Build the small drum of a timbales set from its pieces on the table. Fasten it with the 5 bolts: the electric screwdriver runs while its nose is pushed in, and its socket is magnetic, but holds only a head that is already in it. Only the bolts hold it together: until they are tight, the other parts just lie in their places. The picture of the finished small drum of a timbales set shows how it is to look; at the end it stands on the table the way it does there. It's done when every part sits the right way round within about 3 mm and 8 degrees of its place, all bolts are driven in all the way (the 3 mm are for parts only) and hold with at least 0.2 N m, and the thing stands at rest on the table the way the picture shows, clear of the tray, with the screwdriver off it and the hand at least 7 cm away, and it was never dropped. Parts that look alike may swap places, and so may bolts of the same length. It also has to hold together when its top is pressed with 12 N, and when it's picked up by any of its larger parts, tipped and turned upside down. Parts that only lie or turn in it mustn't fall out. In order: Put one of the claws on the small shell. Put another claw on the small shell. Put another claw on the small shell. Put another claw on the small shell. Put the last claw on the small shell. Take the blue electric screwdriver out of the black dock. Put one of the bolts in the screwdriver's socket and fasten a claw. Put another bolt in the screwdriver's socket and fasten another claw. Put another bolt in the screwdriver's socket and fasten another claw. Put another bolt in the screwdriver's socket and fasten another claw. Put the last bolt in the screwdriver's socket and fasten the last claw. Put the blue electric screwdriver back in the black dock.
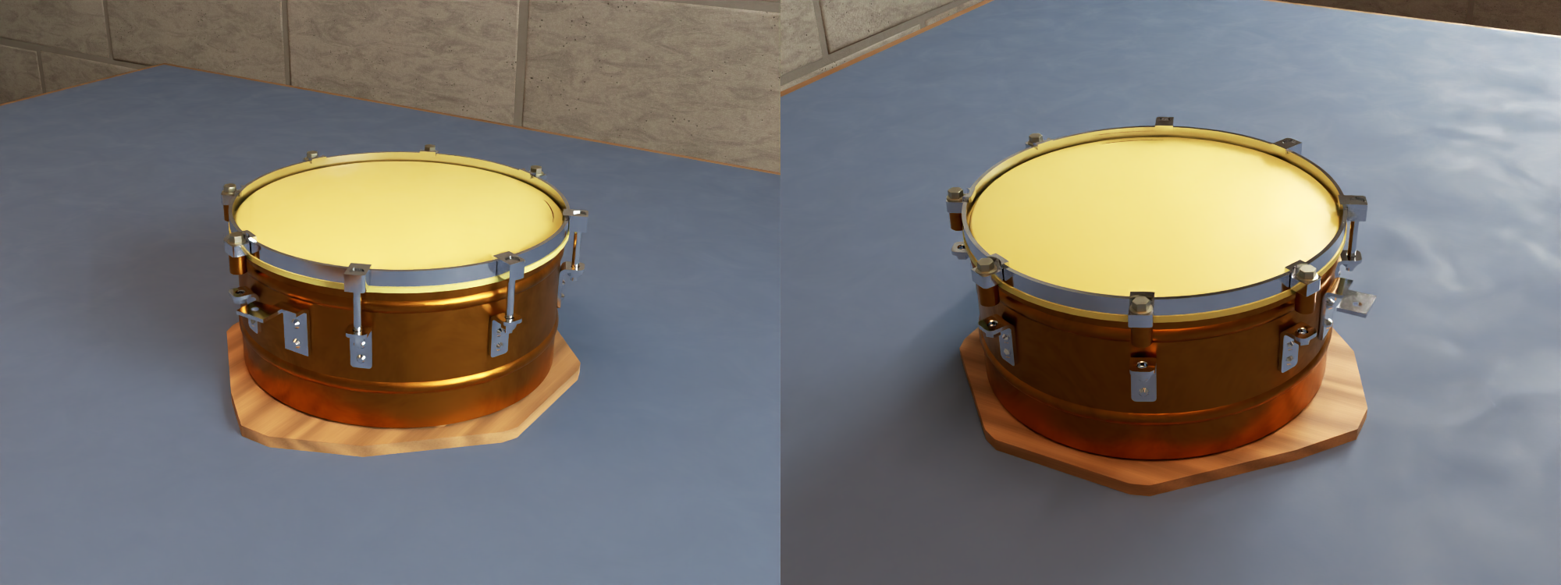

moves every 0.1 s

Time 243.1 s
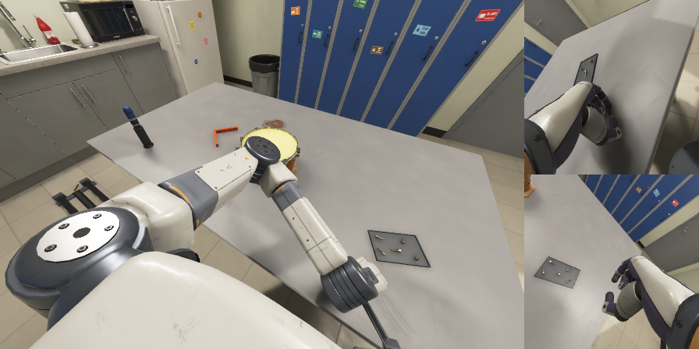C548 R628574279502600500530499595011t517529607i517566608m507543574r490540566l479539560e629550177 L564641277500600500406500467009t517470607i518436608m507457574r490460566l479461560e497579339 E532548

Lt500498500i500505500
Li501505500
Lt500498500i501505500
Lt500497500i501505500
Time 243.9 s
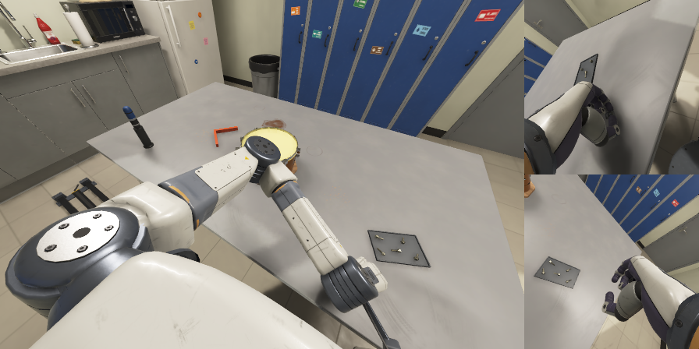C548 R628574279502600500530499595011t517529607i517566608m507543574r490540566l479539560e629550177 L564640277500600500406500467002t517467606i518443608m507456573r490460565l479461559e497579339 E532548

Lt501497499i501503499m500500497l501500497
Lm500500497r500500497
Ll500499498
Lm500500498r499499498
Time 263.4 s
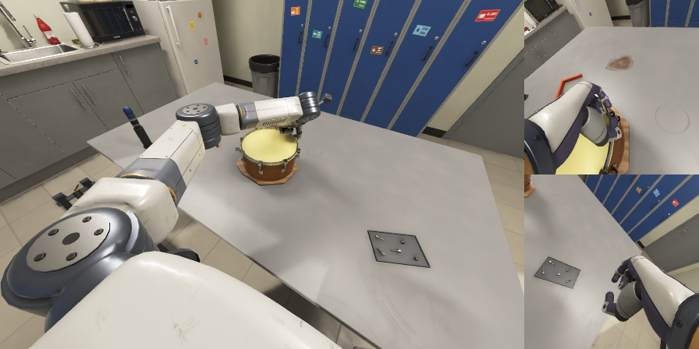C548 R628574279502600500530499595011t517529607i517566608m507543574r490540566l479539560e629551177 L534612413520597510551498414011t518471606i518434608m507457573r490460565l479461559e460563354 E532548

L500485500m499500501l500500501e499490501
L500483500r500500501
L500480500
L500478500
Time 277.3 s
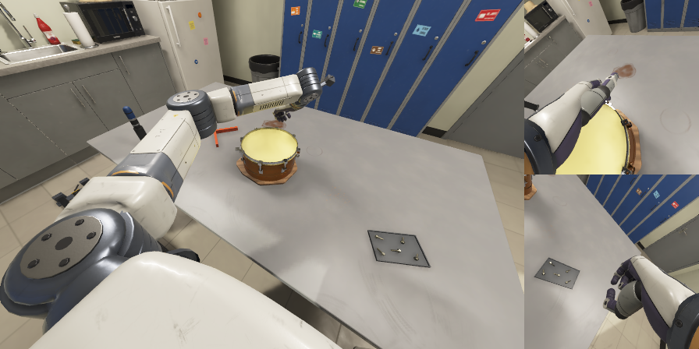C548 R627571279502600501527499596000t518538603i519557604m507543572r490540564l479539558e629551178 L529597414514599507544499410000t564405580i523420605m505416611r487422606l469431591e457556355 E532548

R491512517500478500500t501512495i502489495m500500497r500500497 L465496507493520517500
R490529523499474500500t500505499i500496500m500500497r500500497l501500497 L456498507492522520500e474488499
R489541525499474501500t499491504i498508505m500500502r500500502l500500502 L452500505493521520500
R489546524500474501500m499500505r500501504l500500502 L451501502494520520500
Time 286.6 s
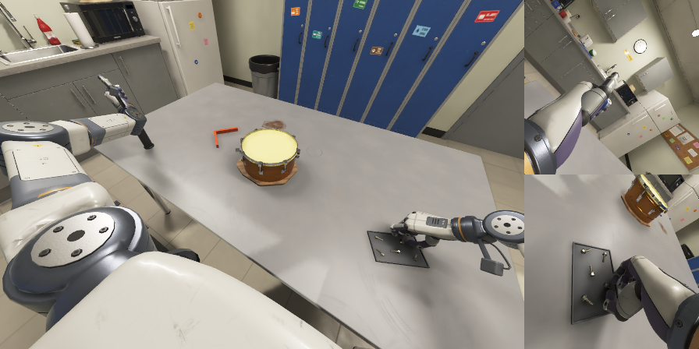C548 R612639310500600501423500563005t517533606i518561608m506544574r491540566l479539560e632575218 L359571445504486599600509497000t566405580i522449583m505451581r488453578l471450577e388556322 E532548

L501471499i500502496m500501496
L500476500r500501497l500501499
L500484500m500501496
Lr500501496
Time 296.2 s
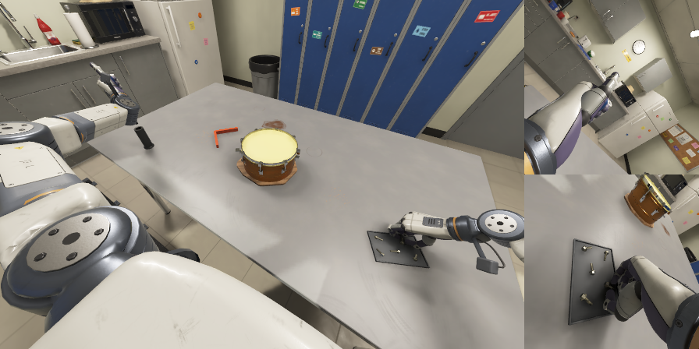C548 R612641311500600501420500560004t517533606i518561608m506544574r491540566l479539560e631576220 L359563445504486599600509497000t566405580i522452581m505455578r488457576l471454575e386555319 E532548

R501500500
hold
hold
R500500499
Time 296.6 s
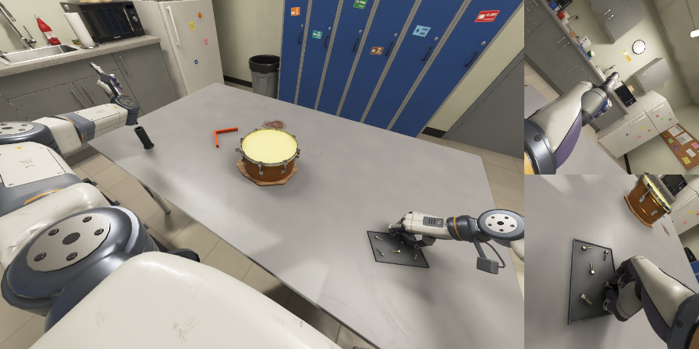C548 R612641311500600501420500560005t517533606i518561608m506544574r491540566l479539560e631576220 L359563445504486599600509497000t566405580i522452581m505455578r488457576l471454575e386555319 E532548

hold
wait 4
Rt500501500i500499500
Rt500504499i500497499m500500498r500500498l500500499
Rt501506497i501494497m500500497r500500497l500500497
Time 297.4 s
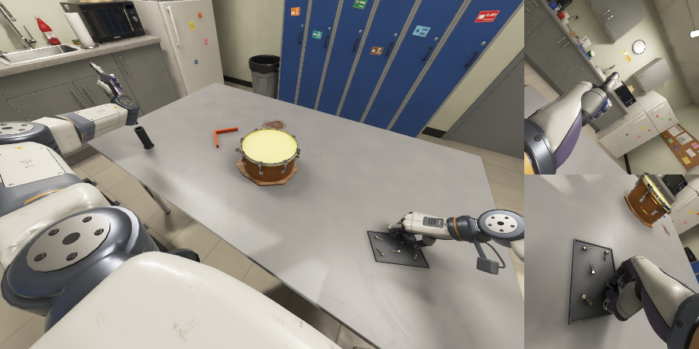C548 R612641311500600501420500560003t517534606i518560608m506544574r491540566l479539559e631576220 L359563445504486599600509497000t566405580i522452581m505455578r488457576l471454575e386555319 E532548

Rt501506497m500500497l501500497
Ri501496498m500500497r500500497l501501497
Rt500502500i500498500m500500497r500500497l501501497
R500501500m500500497
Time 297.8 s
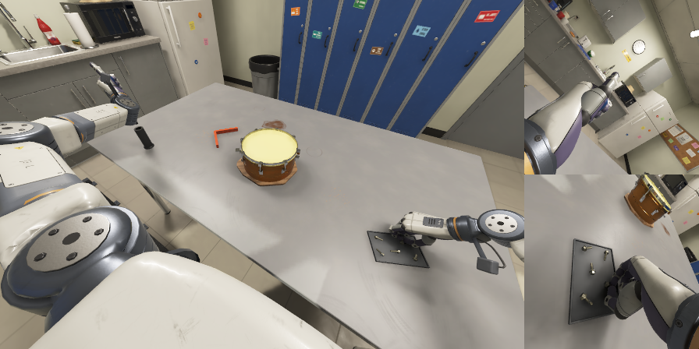C548 R612641311500600501420500561000t518540603i519555605m507544570r491540562l479540555e631576220 L359563445504486599600509497000t566405580i522452581m505455578r488457576l471454575e386555319 E532548

R500502500t500500501i500500501m500500497r499500497l500500498
Ri500499501m500500497r499501498l499501499
Ri500499500
Rr500502499l500501499
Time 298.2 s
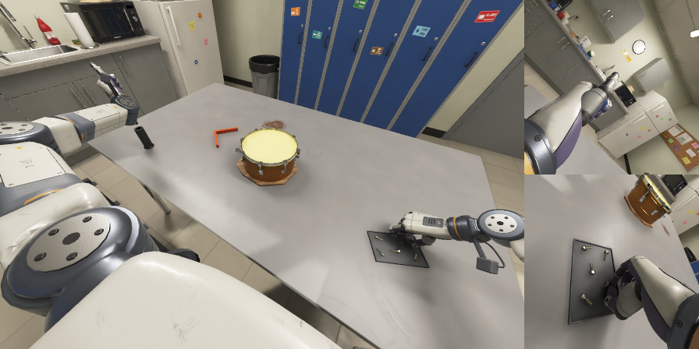C548 R612641311500600501420500561000t518539605i519555606m507544566r490541559l478541553e631576220 L359563445504486599600509497000t566405580i522452581m505455578r488457576l471454575e386555319 E532548

R501502498t500500501i500499500l501500500
R503501498i500500501m500500501r500501501l501499501
R503501498m500500502r500500502l500499502
R502501498m500500501r500500501l500500501
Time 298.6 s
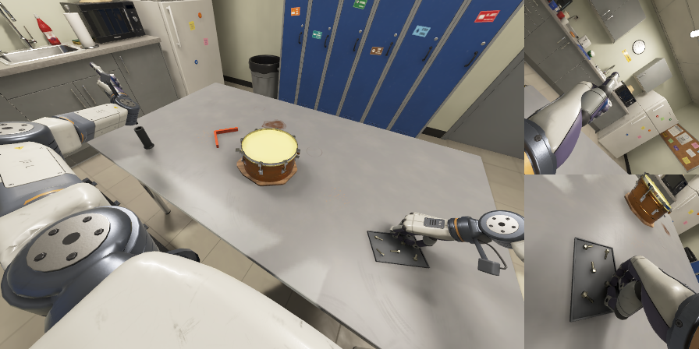C548 R613641311500600501420500560000t518539605i519556607m507544567r490542560l478540555e631576219 L359563445504486599600509497000t566405580i522452581m505455578r488457576l471454575e386555319 E532548

Ri500500499m500500499r500500499l500501499
R501501499i500499500m500500507r500499506l500499505
Rt500503499i500497499m500500505r500499504l501499504
Rt500505498i501495498m500500501r499500500l501500500
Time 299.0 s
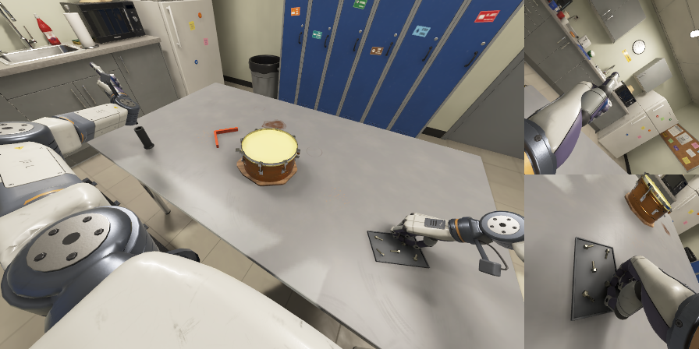C548 R613642310500600501420500560000t518539605i519555607m507543572r490541564l479539558e631576219 L359563445504486599600509497000t566405580i522452581m505455578r488457576l471454575e386555319 E532548

R500502500m500500497r500500497
Rm500500497r500500497
Rm500500497r500501497l500500498
Rm500500497l500500498
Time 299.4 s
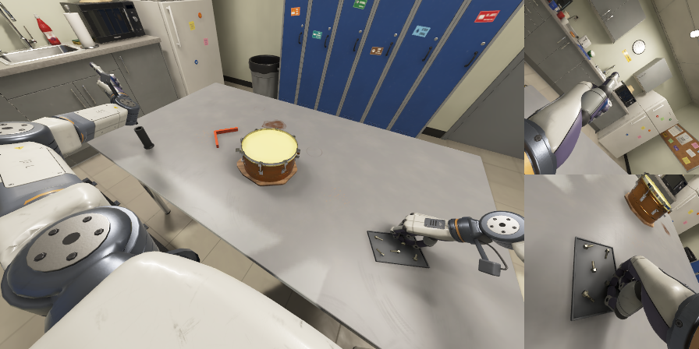C548 R613642310500600501420500561000t518540605i519555607m507544567r490541560l479540554e631576219 L359563445504486599600509497000t566405580i522452581m505455578r488457576l471454575e386555319 E532548

Rm500500497r500501497l500500498
Rm500500497l500501498
Rr500501498l500501498
Rm500501498r500501498
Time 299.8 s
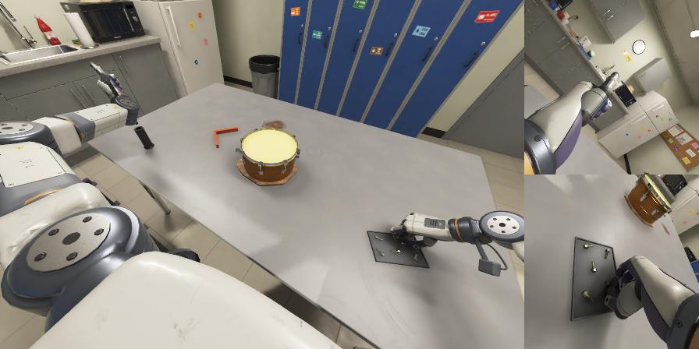C548 R613642310500600501420500561000t518540605i519555607m507544564r490542557l478541552e631576219 L359563445504486599600509497000t566405580i522452581m505455578r488457576l471454575e386555319 E532548

Rl500501499e481552496
hold
R504502497499501500500
Rt501507497i501493497
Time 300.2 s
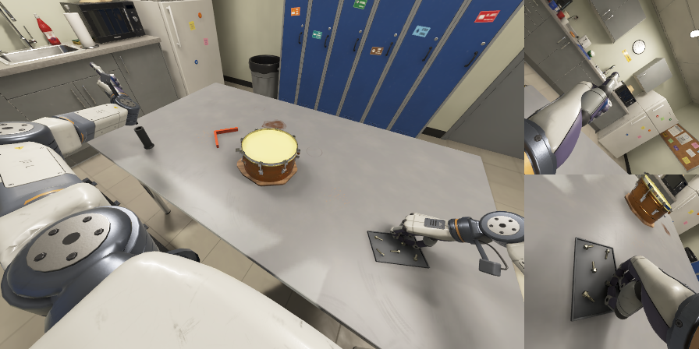C548 R614642310500600500420500560000t518540605i519555607m507545563r490543556l478542551e627589218 L359563445504486599600509497000t566405580i522452581m505455578r488457576l471454575e386555319 E532548

R501499500t502512493i502488494m500500501r500500501
R500497500t502514492i503487492
R500494500t502514491i503486491m500501500r499500500
R501492500
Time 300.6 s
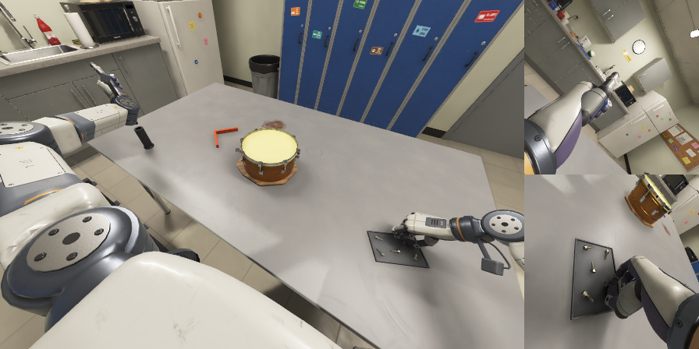C548 R613640310500600500420500560000t518541605i519554607m507545563r490543557l478542551e627589218 L359563445504486599600509497000t566405580i522452581m505455578r488457576l471454575e386555319 E532548

R500491500
R500492500
R500495500
R500498500
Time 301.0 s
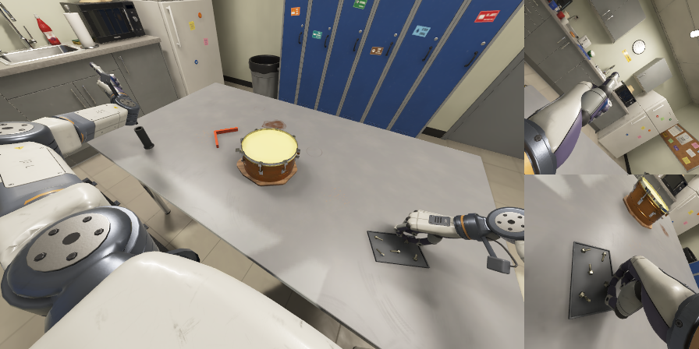C548 R614637310500600500420500560000t518541605i519554607m507545563r489543556l478542551e627588218 L359563445504486599600509497000t566405580i522452581m505455578r488457576l471454575e386555319 E532548

Rt502514492r500501499
hold
hold
hold
hold
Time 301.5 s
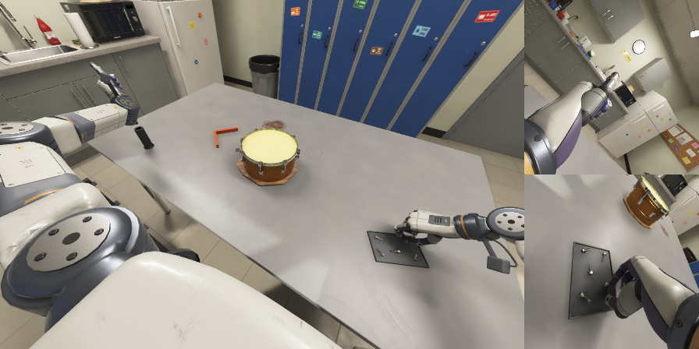C548 R613637310500600500420500560000t518541605i519554608m507545563r489543556l478542551e627588218 L359563445504486599600509497000t566405580i522452581m505455578r488457576l471454575e386555319 E532548

R500500500
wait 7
Ri503486490
hold
hold
hold
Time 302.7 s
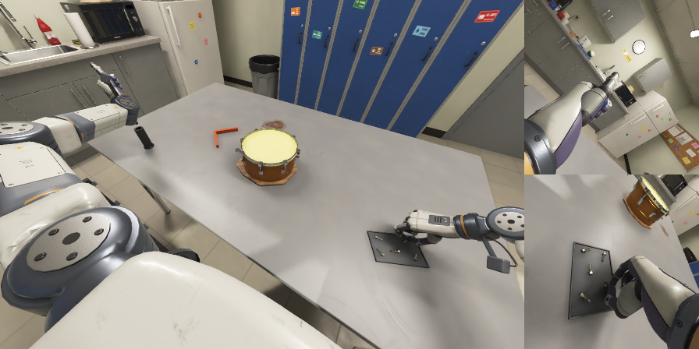C548 R613637310500600500420500560000t518541605i519554608m507545563r489543556l478542551e627588218 L359563445504486599600509497000t566405580i522452581m505455578r488457576l471454575e386555319 E532548

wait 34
Rt503513492
hold
hold
hold
hold
hold
hold
hold
hold
hold
hold
hold
hold
hold
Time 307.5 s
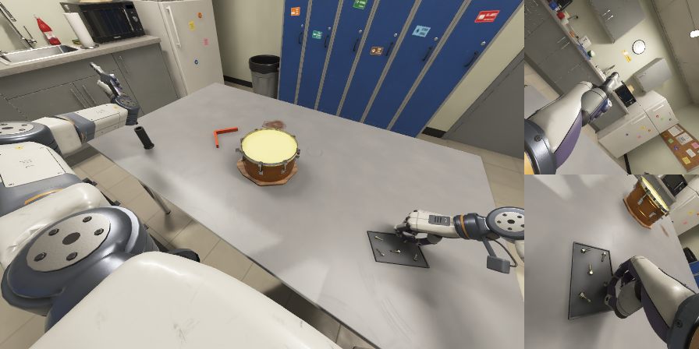C548 R613637310500600500420500560000t518541605i519554607m507545563r489543556l478542551e627588218 L359563445504486599600509497000t566405580i522452581m505455578r488457576l471454575e386555319 E532548

R500496500 L502496499
R500490501 L505490499500501499500
R496484504499502504500 L512487501503503492500
R490482509496505511500 L521488505508507483500
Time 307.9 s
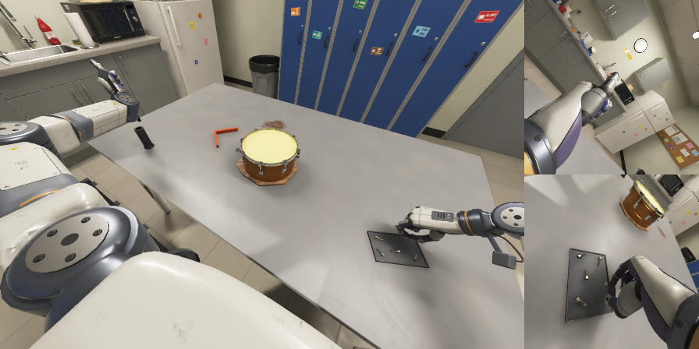C548 R612632312496600499422497562000t518541605i519554607m507545563r489543556l478542551e628587219 L363559445506482598600500494000t566405580i522452581m505455578r488457576l471454575e385554318 E532548

R486483514494508516500 L527491509511510477500
R484484517494509518500 L531494512513512473500
R481486518493509519500 L533494511513512470500r500500496
R480487518493509519500 L535493509512512469500
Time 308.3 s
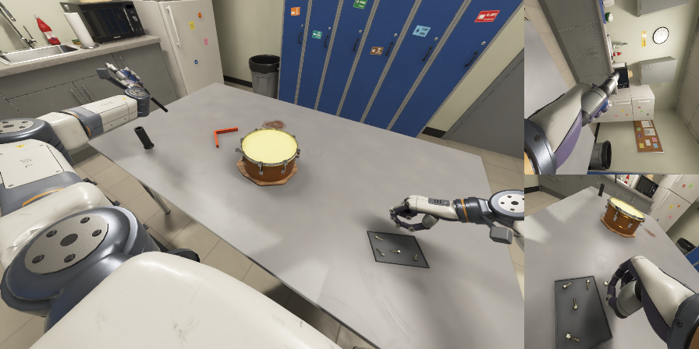C548 R603626318469595491433484572000t519541605i519554607m507545563r489543556l478542551e626589226 L376555449510460591590464474000t566405580i522453581m505455578r488457576l471454575e387554321 E532548

R479487518493510519500 L536493507511511468500
R479488518493510519500 L537494507510511468500
R479490518494509519500e493507513 L536495505509511469500
R479490519494509519500 L536496504508511469500
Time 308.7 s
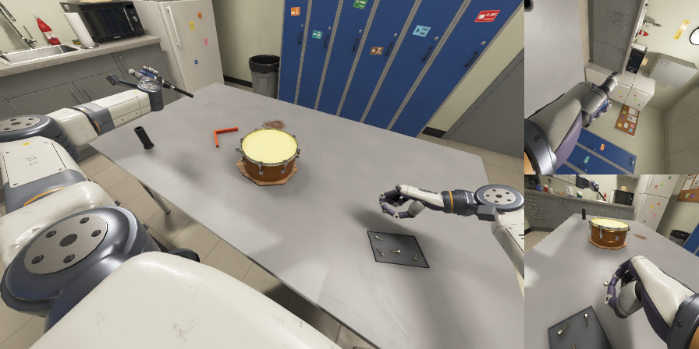C548 R593620326442581489449475583000t519541605i519554607m507545563r489543556l478542551e622591233 L391552452501444583558433454000t566405580i522453581m505455578r488457576l471455575e389554323 E532548

R478489519493510519500 L539496502507510468500
R478490519493510520500 L540495501506510466500
R478491519494510519500 L540494499505510466500i500501496
R476490520494510519500 L540493498505510467500
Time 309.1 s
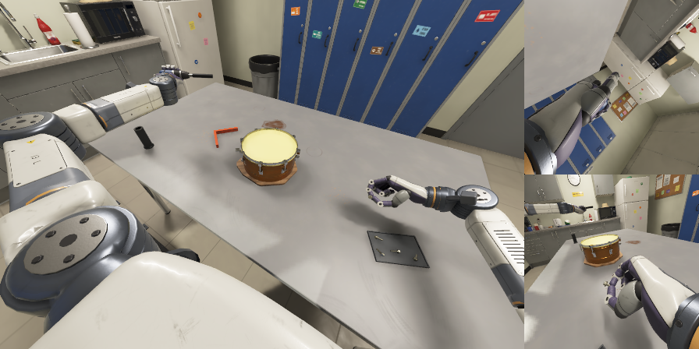C548 R583615335420560492470473591000t519541606i519554607m507545563r489543556l478542551e618596237 L408550452483440578513420442000t566405580i522453581m505455578r489457576l471455575e391554325 E532548

R474490520493509519500 L540493498504509467500m500500495
R474491520493509519500 L540493498502509466500
R474491520493510519500t502513492i503486489e487513505 L542492497501509466500
R475490520494510519500 L544492495500508466500
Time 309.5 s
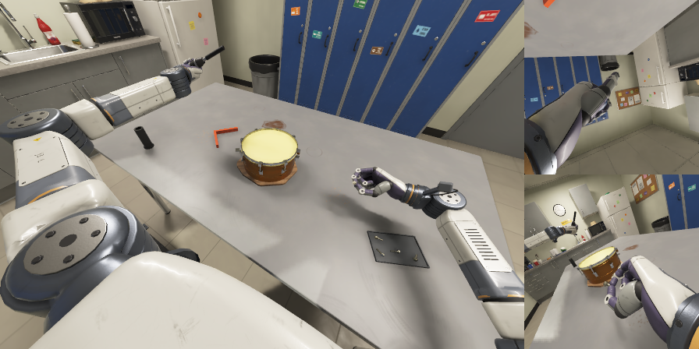C548 R571610344406534499490477597000t519541605i519554607m507545563r489543556l478542551e612603241 L425548451465451580466427440000t566405580i522453581m505455578r489457575l471455575e393554328 E532548

R475491519494510519500 L544492493499508466500
R473492519493510519500 L544492492498509466500e507496507
R473491518493510519500e484515502 L544491491497508466500
R473490518494510519500 L544490490496508466500e508497508
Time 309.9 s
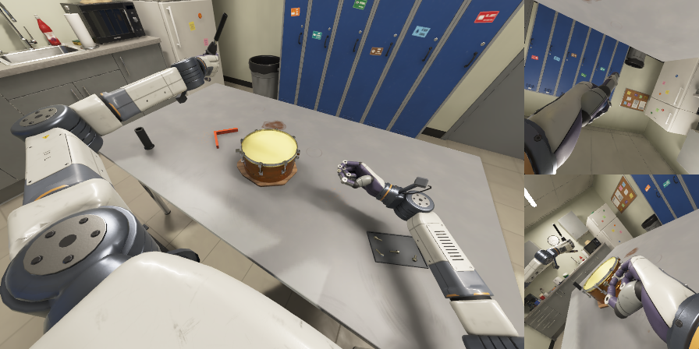C548 R559605353401507511510487599000t519541605i519554607m507545563r489543556l478542551e605609242 L444546447456474586428453449000t566405580i522453581m505455578r489458575l471455575e396554331 E532548

R473492517494509519500 L547490488495508466500
R472491517494508517500e482515505 L548490485494508466500
R475495514495506512500 L547491483492507467500e509498508
R480495510498504507500e490506506 L548488482491507467500i500501496
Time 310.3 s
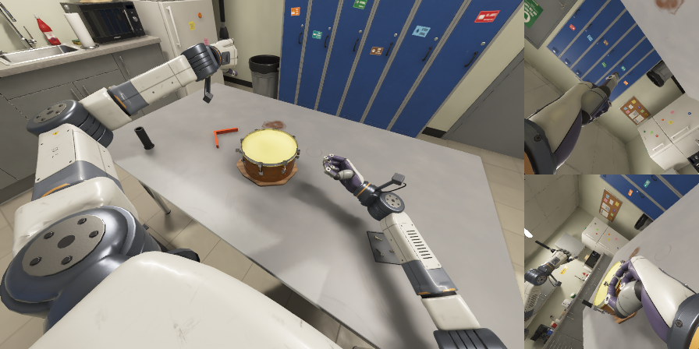C548 R548602360403487521521498598000t519541605i519554607m507545563r489543556l478542551e597615244 L464544441460505592408491461000t566405580i522453581m505455578r489458575l471455574e400554335 E532548

R487497505 L548488480490508467500e511496508
R492500502 L546491479489508468500r500500496
R495499501 L545490479489507469500m500500495
R497500501 L545493478487507469500
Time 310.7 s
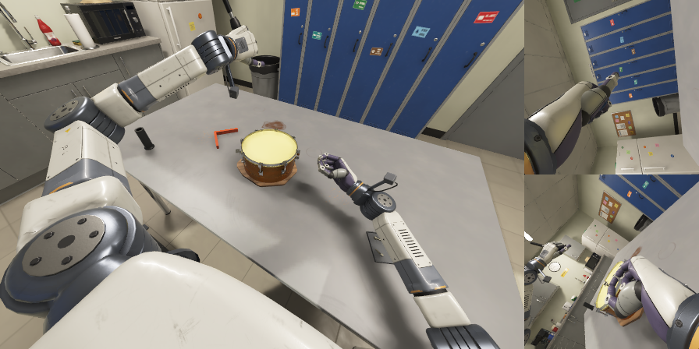C548 R545602362404486522523498597000t519541605i519554607m507545563r489543556l478542551e595616246 L485541432480535592410530469000t566405580i522453580m505455578r489458575l471455574e405554339 E532548

R498499501 L544492478486508469500l500501498
L543492476486508471500e511501507
Re502503500 L542492474485507471500i500501496
L541492472484507471500e512503507
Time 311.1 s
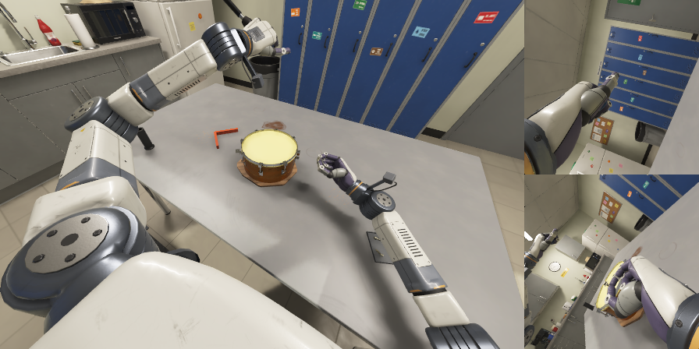C548 R544601362404486522523498597000t519541605i519554607m507545563r489543556l478542551e594615246 L505539422511556582427561468000t566405579i522453580m505455578r489458575l471455574e411555342 E532548

Re503503500 L540494471482508471500r500500496
R501499500500500500500 L538492470482509472500e511504506
L538495469481509473500m500500495
L538492469480509473500r500500495
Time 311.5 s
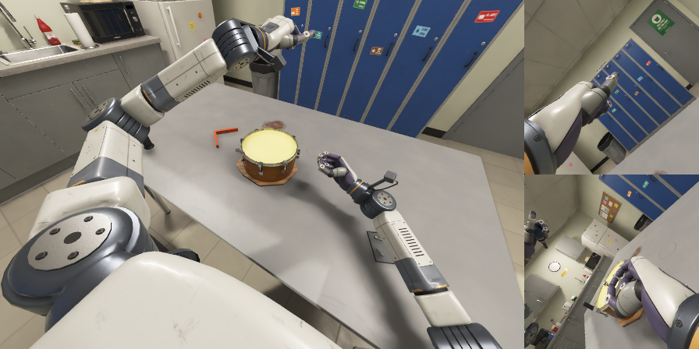C548 R545601362404486522523498597000t519541605i519554607m507545563r489543556l478542551e595615246 L523536408546564562452576457000t566405579i522453580m505456578r489458575l471455574e416557345 E532548

L536496468479509474500i500501496
L532495468479509475500e513513505
L529496467478510475500
L527496466477510476500m500500495
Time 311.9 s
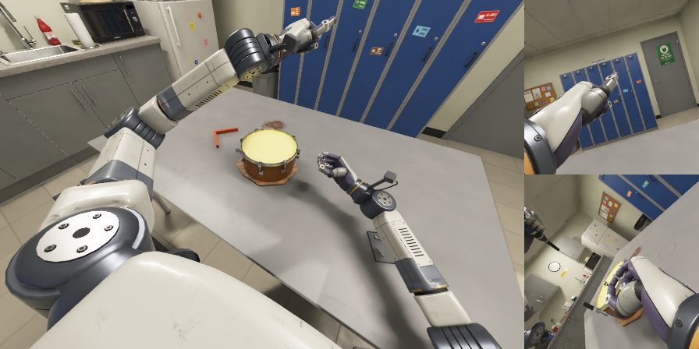C548 R545601362404486522523498597000t519541605i519554607m507545563r489543556l478542551e595615246 L538534393576556533474573437000t566405579i522454580m505456578r489459575l471456574e422564347 E532548

L525496466476510477500
L522496468476511478500i500501496e514520502
L520497468475512479500
L519497467474512479500
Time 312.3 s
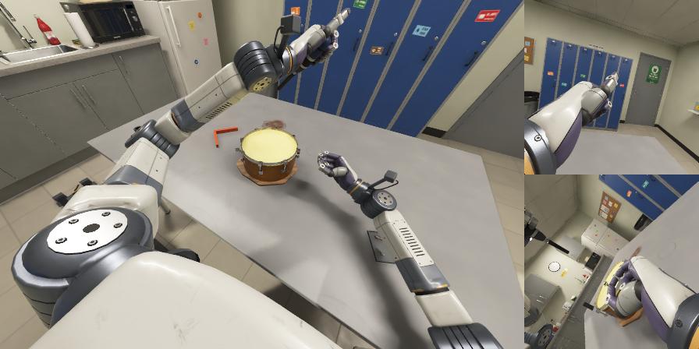C548 R545600362404486522523498597000t519541605i519554607m507545563r489543556l478542551e595615246 L548531377594533502483553417000t566405579i522454580m505456578r489459575l471456574e428573348 E532548

Rt501513492 L518497467474512480500
L516498469475512482500m500500495e519528495
L514498470475513483500i500501496m500500495l500501498
L511498473476512484500
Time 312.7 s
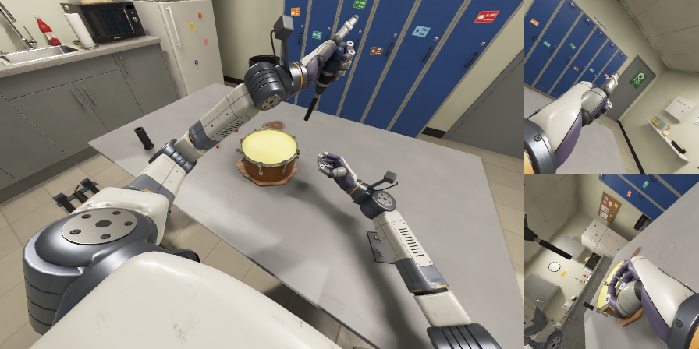C548 R545601362404486522523498597000t519541605i519554607m507545563r489543556l478542551e595615246 L555530363597502477478524405000t566405580i522454579m505456577r489459574l471456574e437586346 E532548

L510499478480510488500m500500495r500500496e519523494
L510498483487507493500i500501496
L510497489493504496500m500500495r500500495
L507497493
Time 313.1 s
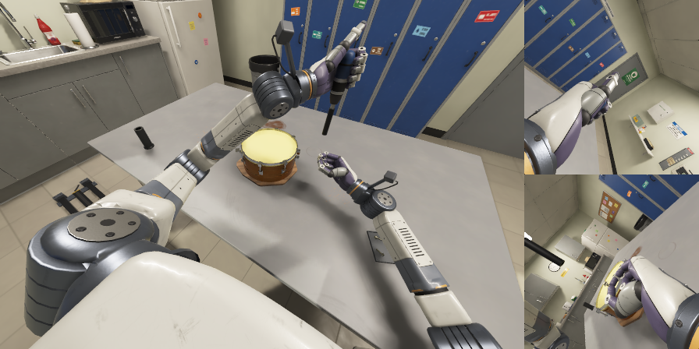C548 R545601362404486522523498597000t519541605i519554607m507545563r489543556l478542551e595615246 L559528357594487470471509405000t566405580i522455579m505457576r489460574l471457573e445594344 E532548

L505499497m500500495
L503500498
Lm500500495
Ri503485489 Li500501496
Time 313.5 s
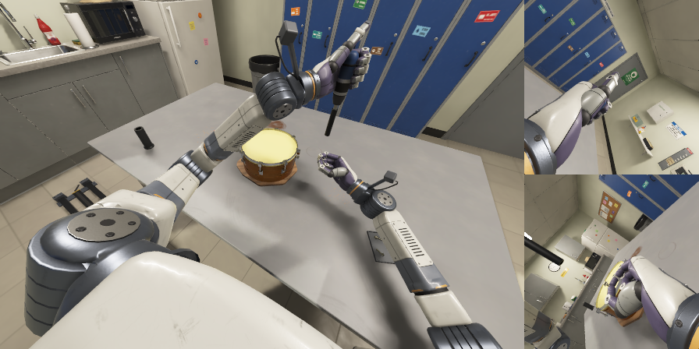C548 R545601362404486522523498597000t519541605i519554607m507545563r489543556l478542551e595615246 L560528356594487470471510405000t566405580i522455578m505457576r489460573l471457573e447594344 E532548

hold
hold
Lm500500495l500501498
hold
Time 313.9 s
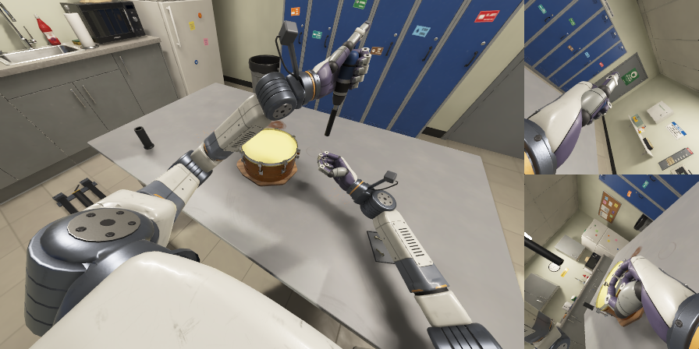C548 R545601362404486522523498597000t519541605i520554607m507545563r489543556l478542551e595615246 L560528356594487470471510405000t566405580i521455578m505458576r489460573l471457573e447594344 E532548

hold
hold
Lm500500495r500500495
hold
hold
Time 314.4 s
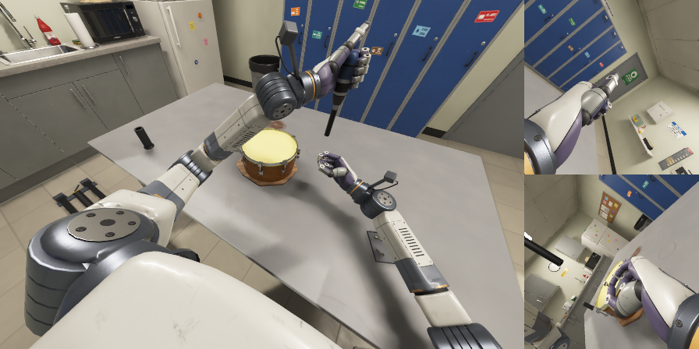C548 R545601362404486522523498597000t519541605i520554607m507545563r489543556l478542551e595615246 L560528356594487470471510405000t566405580i521456578m505458576r489461573l471458573e447594344 E532548

hold
Li501501496m500500494
hold
Li500501496
hold
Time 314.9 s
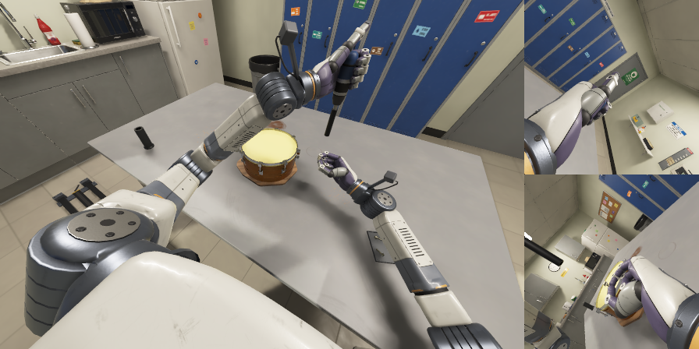C548 R545601362404486522523498597000t519541605i520554607m507545563r489543556l478542551e595615246 L560528356594487470471510405000t566405580i522456577m505458575r489461573l471458573e447594344 E532548

Li500501496l501500498
hold
hold
Li500501496
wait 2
Ll500501498
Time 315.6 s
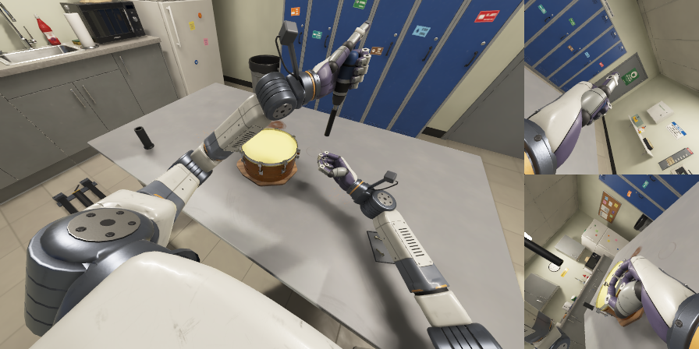C548 R545601362404486522523498597000t519541605i520554607m507545563r489543556l478542551e595615246 L560528356594487470471510405000t566405580i522457577m505459575r489461572l472458572e447594344 E532548

hold
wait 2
Li500501496
Lr500499495l500500498
hold
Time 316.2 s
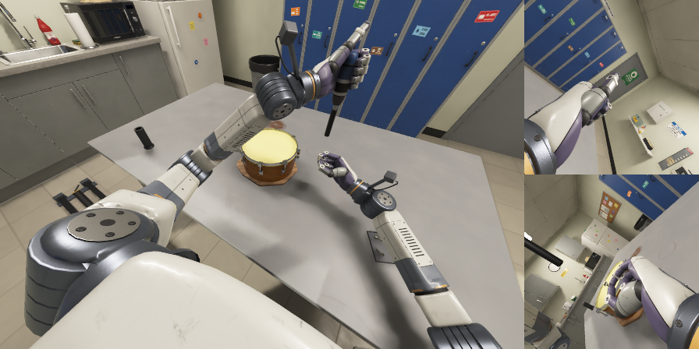C548 R545601362404486522523498597000t519541605i520554607m507545563r489543556l478542551e595615246 L560528356594487470471510405000t566405580i522457577m505459575r489461572l472459572e447594344 E532548

Ri503485489 Li500501496
hold
Rt502513493
hold
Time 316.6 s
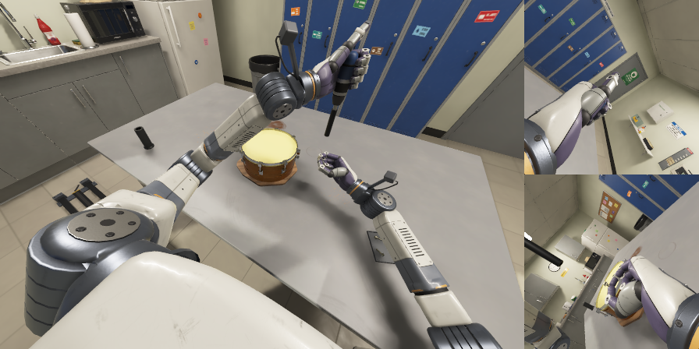C548 R545601362404486522523498597000t518541606i519554607m507545563r489543556l478542551e595615246 L560528356594487470471510405000t566405580i522457577m505459575r489462572l472459572e447594344 E532548

hold
hold
hold
hold
hold
hold
hold
hold
hold
hold
hold
hold
hold
hold
hold
hold
hold
hold
hold
hold
hold
hold
hold
hold
Rt501513493
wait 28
L500505500501500500500
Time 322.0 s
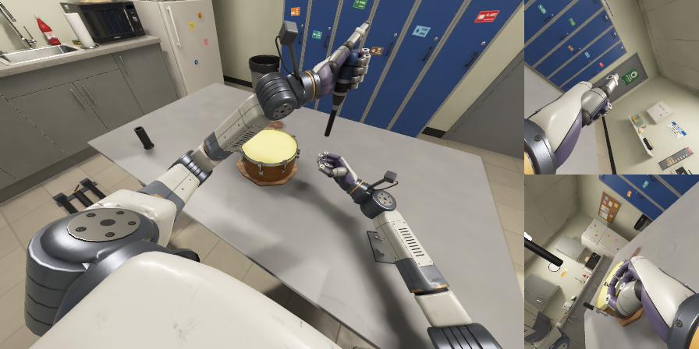C548 R545601362404486522523498597000t518541606i519554608m507545563r489543556l478542551e595615246 L560528356594487470471510405000t566405580i522457577m505459575r489462572l472459572e447594344 E532548

L500520500
L499532501502500499500e487520487
L497536501502500498500
L497531500502500498500
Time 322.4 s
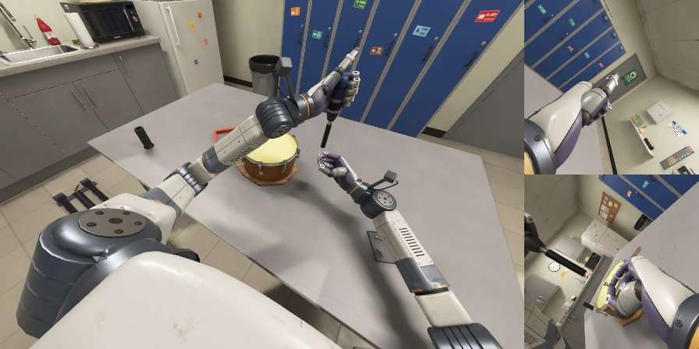C548 R545600362404486522523498597000t518541606i519554608m507545563r489543556l478542551e595615246 L559541356594485470471513405000t566405580i522457577m505459575r489462572l472459572e443601339 E532548

L499523500
L500515500
L500509500
L500505500
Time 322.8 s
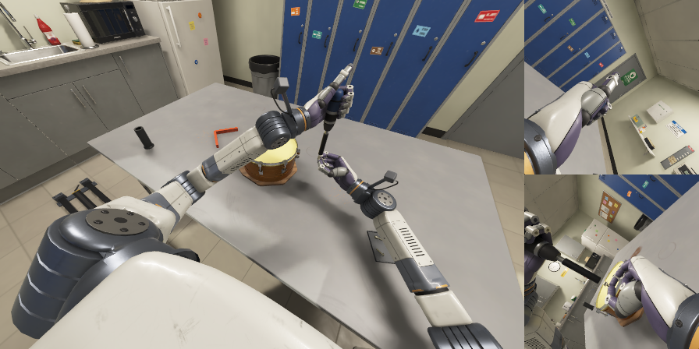C548 R545600362404486522523498597000t518541606i519554608m507545563r489543556l478542551e595615246 L559547356594485470471514405000t566405580i522457577m505459575r489462572l472459572e441606335 E532548

L500503500
L500502500
hold
hold
hold
hold
hold
hold
hold
hold
hold
hold
hold
hold
hold
hold
hold
hold
Ri504485488
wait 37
L500500500
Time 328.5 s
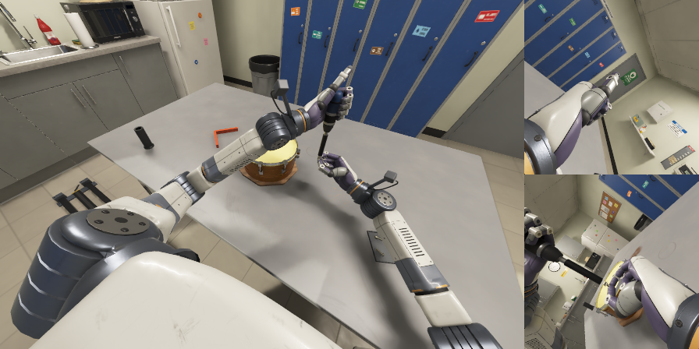C548 R545600362404486522523498597000t518541606i519554608m507545563r489543556l478542551e595615246 L559548357594485470471513405000t566405580i522457577m505459575r489462572l472459572e441607334 E532548

L500501500
L500502499e498499500
L500502499
L501501499
